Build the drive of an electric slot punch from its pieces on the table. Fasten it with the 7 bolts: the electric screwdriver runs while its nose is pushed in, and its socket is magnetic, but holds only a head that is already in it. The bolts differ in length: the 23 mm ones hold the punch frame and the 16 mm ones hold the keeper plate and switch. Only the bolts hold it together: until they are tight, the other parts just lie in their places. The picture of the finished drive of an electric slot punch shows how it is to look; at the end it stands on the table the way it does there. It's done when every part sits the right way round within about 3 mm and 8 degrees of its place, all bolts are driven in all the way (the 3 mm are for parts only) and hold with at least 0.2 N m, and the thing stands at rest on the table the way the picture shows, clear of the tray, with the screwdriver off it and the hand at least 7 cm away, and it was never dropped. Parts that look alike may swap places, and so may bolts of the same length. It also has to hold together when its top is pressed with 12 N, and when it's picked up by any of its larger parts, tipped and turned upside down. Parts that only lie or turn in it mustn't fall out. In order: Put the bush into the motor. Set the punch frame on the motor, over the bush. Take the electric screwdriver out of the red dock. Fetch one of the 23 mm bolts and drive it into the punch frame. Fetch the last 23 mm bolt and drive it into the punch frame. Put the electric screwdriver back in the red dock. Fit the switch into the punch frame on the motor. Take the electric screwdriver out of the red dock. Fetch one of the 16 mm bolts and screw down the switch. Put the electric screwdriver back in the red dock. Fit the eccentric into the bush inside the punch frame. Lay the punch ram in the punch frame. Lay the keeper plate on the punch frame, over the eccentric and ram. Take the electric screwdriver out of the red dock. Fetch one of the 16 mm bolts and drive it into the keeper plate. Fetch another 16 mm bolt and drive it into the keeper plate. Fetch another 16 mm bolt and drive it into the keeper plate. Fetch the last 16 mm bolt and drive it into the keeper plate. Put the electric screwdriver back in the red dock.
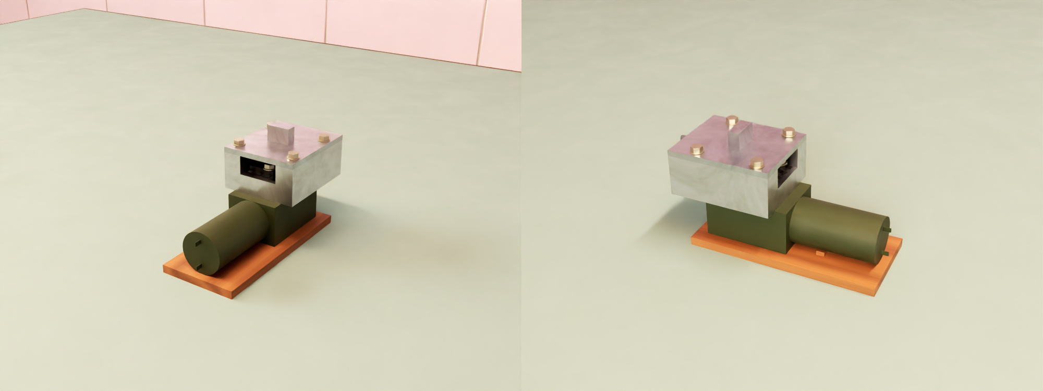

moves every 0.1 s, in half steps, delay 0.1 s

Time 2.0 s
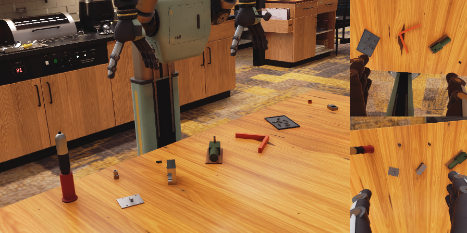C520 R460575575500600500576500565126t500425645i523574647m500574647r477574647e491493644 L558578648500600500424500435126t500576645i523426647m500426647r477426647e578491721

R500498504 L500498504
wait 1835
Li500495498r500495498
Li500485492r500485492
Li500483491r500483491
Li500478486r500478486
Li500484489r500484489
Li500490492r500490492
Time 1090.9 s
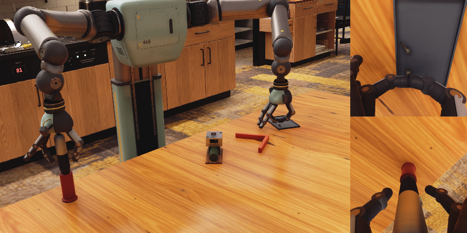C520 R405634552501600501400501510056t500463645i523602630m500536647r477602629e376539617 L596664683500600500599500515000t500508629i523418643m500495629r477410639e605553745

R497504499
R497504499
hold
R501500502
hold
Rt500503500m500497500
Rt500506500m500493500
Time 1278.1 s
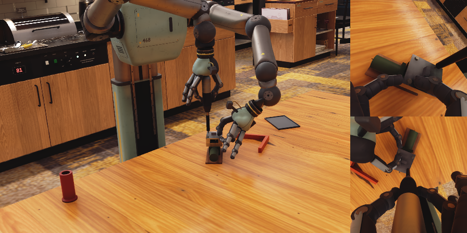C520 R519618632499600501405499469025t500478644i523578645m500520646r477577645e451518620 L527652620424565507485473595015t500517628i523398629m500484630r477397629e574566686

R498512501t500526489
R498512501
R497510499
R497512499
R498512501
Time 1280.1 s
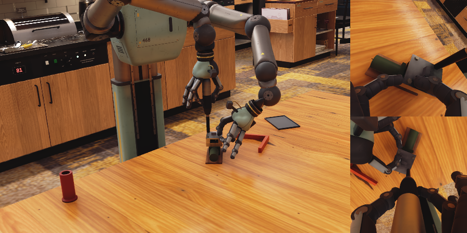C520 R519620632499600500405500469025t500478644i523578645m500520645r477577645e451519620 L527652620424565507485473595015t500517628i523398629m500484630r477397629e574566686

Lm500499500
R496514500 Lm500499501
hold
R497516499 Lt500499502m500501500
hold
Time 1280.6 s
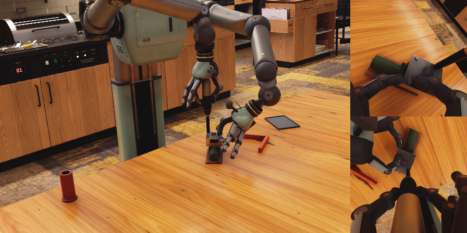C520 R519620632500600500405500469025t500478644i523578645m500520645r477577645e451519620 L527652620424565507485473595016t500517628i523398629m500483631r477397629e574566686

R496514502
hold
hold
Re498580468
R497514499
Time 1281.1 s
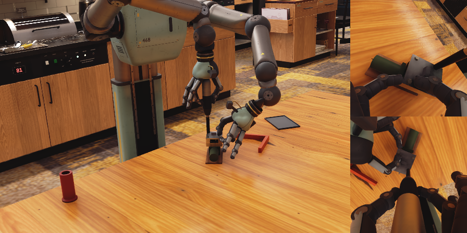C520 R519620632499600500405499469025t500478644i523578645m500520646r477577645e451520620 L527652620424565507485473595016t500517628i523398629m500484631r477397629e574566686

hold
R498514501t500527487m500460477
hold
hold
R496514500t500527488
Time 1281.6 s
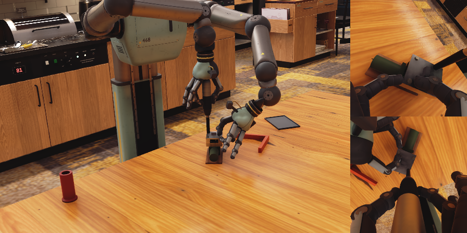C520 R519621632499600500405500469025t500478644i523578645m500520645r477577645e450529616 L527652620424565507485473595016t500517628i523398629m500484631r477397629e574566686

hold
R496516502
hold
hold
hold
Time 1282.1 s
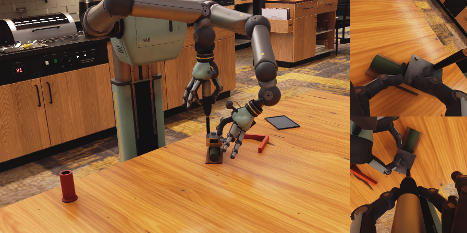C520 R519621632500600500405500469025t500478644i523578645m500520645r477577645e450529616 L527652620424565507485473595016t500517628i523398629m500484631r477397629e574566686

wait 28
Lt500499501
hold
hold
hold
Lt500499502
hold
hold
hold
hold
hold
hold
hold
hold
hold
hold
hold
hold
hold
R497514499
R497504499e504492505 Lt500499503
R499492498e503474512
R499488498e503472512
R498490501e503476510 Lt500498502
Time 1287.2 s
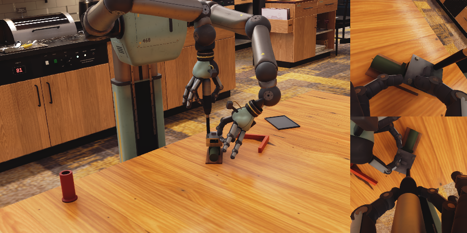C520 R519619632499600501405499469025t500477644i523578645m500520646r477577645e451526617 L527652620424565507485473595016t500518628i523398629m500484631r477397629e574566686

R498476501t500528487e500468513
R498460501 Lt500500502m500498500
R500458500e497462517 L498510505498498501500t500504502m500494500
R500468500e499460521 L498504505497498504500t500508503m500492500
R492480497500502500500 L498498505t500510503e504498505
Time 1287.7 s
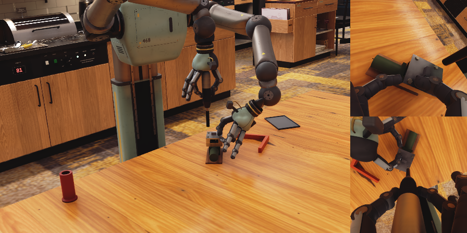C520 R519612632499600501405499469025t500477644i523578645m500520646r477577645e450517620 L527652619424564506485473595020t500518629i523398629m500481631r477397629e575566687

R480490490 L496494506t500510503
R459496475500504500500 L495482504t500507501
R436496460500508500500 L496474502t500501499
R420494450500510500500 L503476505498500496500t500499498
R410494443500512500500 L513486514498502492500t500498498
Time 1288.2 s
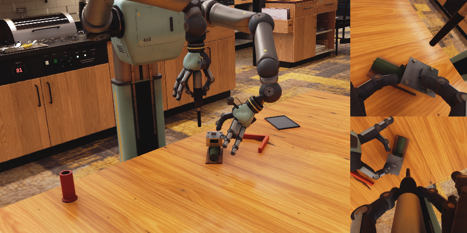C520 R508610625499600501404499474025t500477644i523578645m500520646r477577645e441513618 L528648620423564505485474595034t500528630i523398629m500476631r477397629e577563688

R409494440500512500500e413502486 L535482525497504484500
R410494439500512500500 L554474538493506477500
R411496441498512501500 L569464546491506469500
R410496443499512503500 L578460551491508464500e531422541
R412496443501512502500 L581462552491510464500
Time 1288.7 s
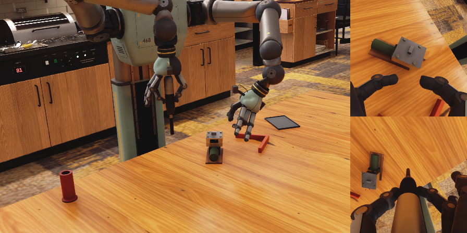C520 R484610608499600501401499485025t500477644i523578645m500520646r477577645e415515614 L542641628439579504484483597032t500526629i523398629m500476631r477397629e586552697

R411498436500512500500e431510505 L583464553493510463500
R412500434498512501500 L581466552494510461500
R414498437498512501500 L578466551494510461500
R416496441498512501500 L578466551495510462500
R413494440498512501500e452510512 L581466552495510462500e511464541
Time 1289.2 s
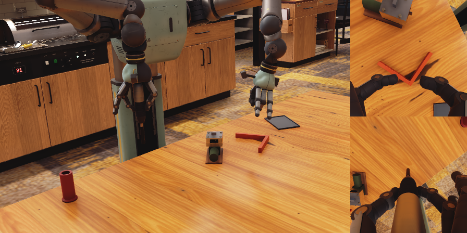C520 R459610590499600501400499497025t500477644i523578645m500520646r477577645e395518616 L565632642471596502489495599032t500526629i523398629m500476631r477397629e592533710

R413494440500510500500 L573468549497510466500
R413494440500510500500 L564474545499508470500
R415494439499512503500 L547482533498506479500
R420494441499512503500e483506506 L527490518500504487500
R418496442498512501500 L513496509
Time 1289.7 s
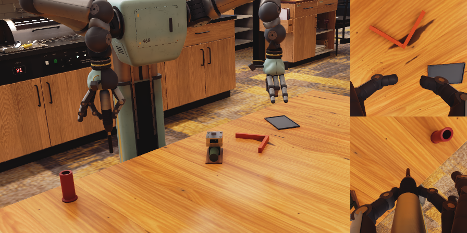C520 R435609572499600502400499507025t500477644i523578645m500520646r477577645e382522619 L582626653497600500496500600032t500526629i523398629m500476631r477397629e595525722

R414498442498512501500
R412496443498512501500 L499498503
R416492445498512501500
R430496456498510501500
R443504465499506503500
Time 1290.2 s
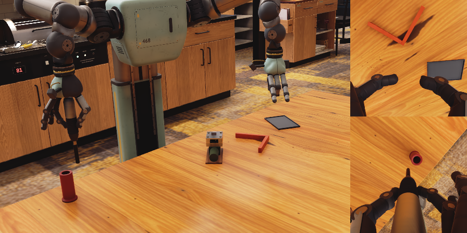C520 R412609556500600501402499519025t500477644i523578645m500520646r477577645e378525620 L583625653499600500496500600032t500526629i523398629m500476631r477397629e594524722

R464506480499504503500
R486504494
R496500500m500460477
hold
R502496504
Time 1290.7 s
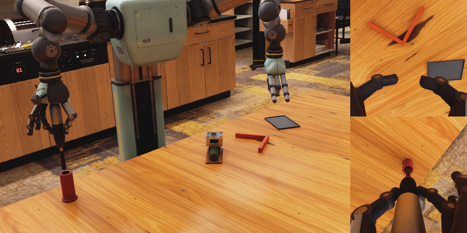C520 R405611552499600501402498521025t500477644i523578645m500520646r477577645e379526619 L583625653499600500496500600032t500526629i523398629m500476631r477397629e594524722

hold
hold
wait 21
R500498504
R501502506499500498500
R502514508
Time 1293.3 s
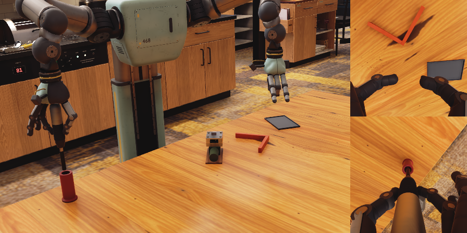C520 R405612552499600501402499521025t500477644i523578645m500520646r477577645e379527619 L583625653499600500496500600032t500526629i523398629m500476631r477397629e594524722

R503532510499500498500
R503552510
R502566508
R502568508
R500556504e497538490
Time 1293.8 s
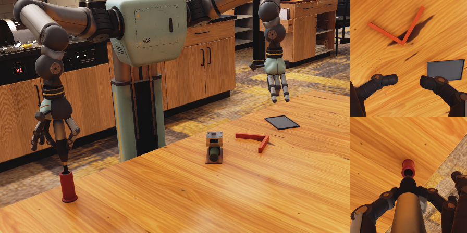C520 R406626553500600501402500521025t500477644i523578645m500520646r477577645e377532618 L583625653499600500496500600032t500526629i523398629m500476631r477397629e594524722

R499538503
R497526504
R499514503e503518496
R501504502
R500502504
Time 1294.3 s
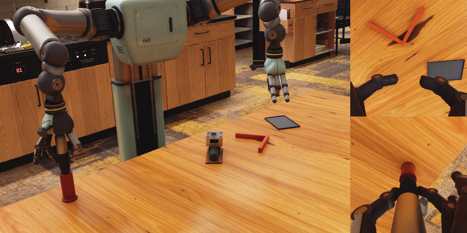C520 R405635553500600501402500521025t500477644i523578645m500520646r477577645e376539617 L583626653499600500496500600032t500526629i523398629m500476631r477397629e594524722

hold
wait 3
R500496504
R500492504
R500486504
R500476504
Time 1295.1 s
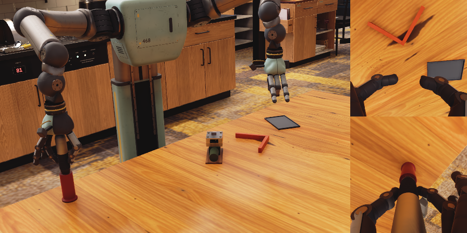C520 R405635553500600501402500521025t500477644i523578645m500520646r477577645e376540617 L583625653499600500496499600032t500526629i523398629m500476631r477397629e594524722

R502470504
R502470504
R502472504
R503478501
R501486502
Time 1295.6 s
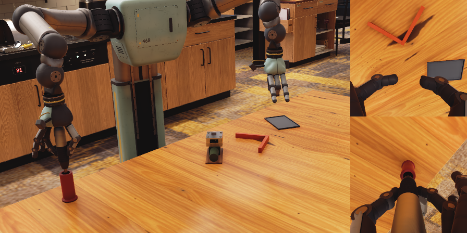C520 R405629553500600501402500521025t500477644i523578645m500520646r477577645e375538618 L583625653499600500496500600032t500526629i523398629m500476631r477397629e594524722

hold
hold
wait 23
R502496504
R502500504
R500504504
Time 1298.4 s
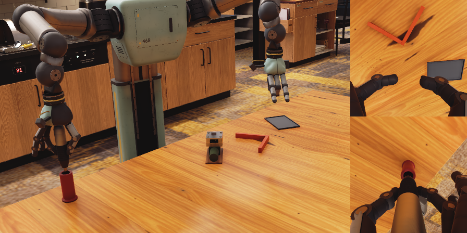C520 R405628553500600501402500521025t500477644i523578645m500520646r477577645e375537618 L583625653499600500496500600032t500526629i523398629m500476631r477397629e594524722

R499510503
R499514503
R502516504
R502514504
R499510503
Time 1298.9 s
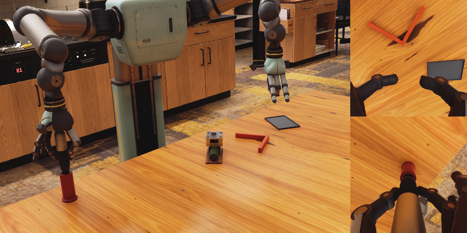C520 R405633553500600501402500521025t500477644i523578645m500520646r477577645e376539617 L583625653499600500496500600032t500526629i523398629m500476631r477397629e594524722

R499506503
R502502504
R502500504
hold
hold
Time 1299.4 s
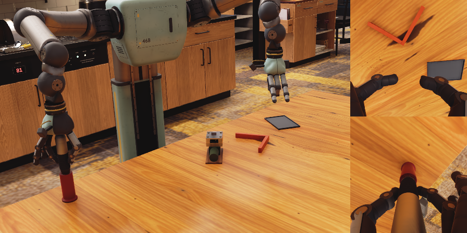C520 R405635553500600501402500521025t500477644i523578645m500520646r477577645e376540617 L583625653499600500496500600032t500526629i523398629m500476631r477397629e594524722

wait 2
Rt500517494m500474489
Rt500503499m500495499
Rt500499500m500500501
Rm500500499
R502498504t500499500m500500499
Rm500500499
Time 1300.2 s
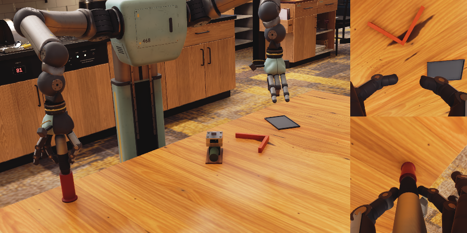C520 R405635553500600501402500521029t500475645i523578645m500522646r477577645e376540617 L583625653499600500496500600032t500526629i523398629m500476631r477397629e594524722

Rt500496500i500503499m500504500r500503499
Rt500491500i500512494m500509500r500513493
Rt500488500i500517491m500512500r500517491
Ri500515490m500510500r500518489
Ri500511492r500513491
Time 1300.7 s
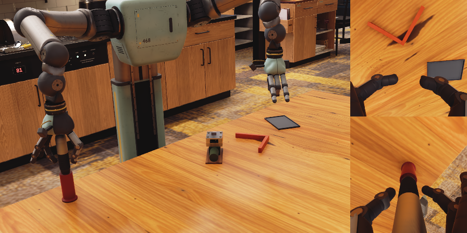C520 R405635553500600501402500521048t500467645i523591638m500532646r477591638e376540617 L583625653499600500496500600032t500526629i523398629m500476631r477397629e594524722

Ri500508493r500508494
Ri500506495r500504496
Ri500504497r500502498
R499496503r500501499
R499494503
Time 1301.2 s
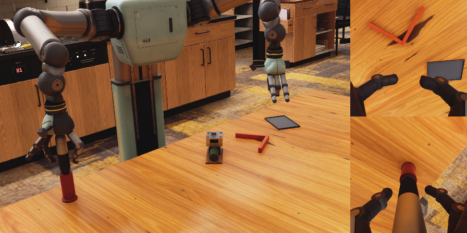C520 R405635553500600501402500521056t500463645i523602629m500536646r477599632e376540617 L583625653499600500496500600032t500526629i523398629m500476631r477397629e594524722

R501492502r500504496
R499490498r500503497
R497490488r500503497
R494492474
R492496460
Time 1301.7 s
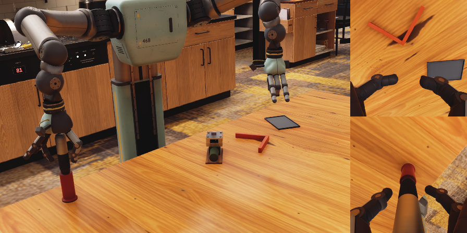C520 R405633551500600501402500521056t500463645i523602629m500536646r477600631e377540616 L583625653499600500496500600032t500526629i523398629m500476631r477397629e594524722

R490496452
R490494452
R491496464
R496498478
R497496490
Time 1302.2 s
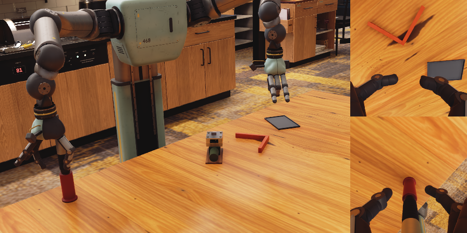C520 R402633538500600501402500521056t500463645i523602629m500536646r477600631e390541610 L583625653499600500496500600032t500526629i523398629m500476631r477397629e594524722

hold
hold
hold
hold
hold
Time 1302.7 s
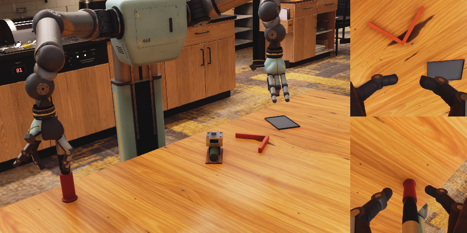C520 R402633537500600501402500521056t500463645i523602629m500536646r477600631e393542609 L583625653499600500496500600032t500526629i523398629m500476631r477397629e594524722

hold
hold
hold
hold
hold
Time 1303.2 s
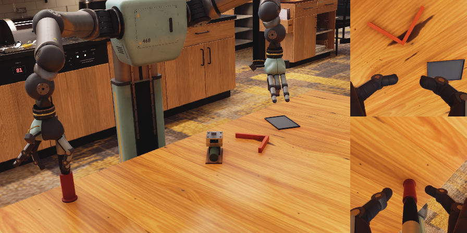C520 R402633537500600501402500521056t500463645i523602629m500536646r477600631e393542609 L583625653499600500496500600032t500526629i523398629m500476631r477397629e594524722

done
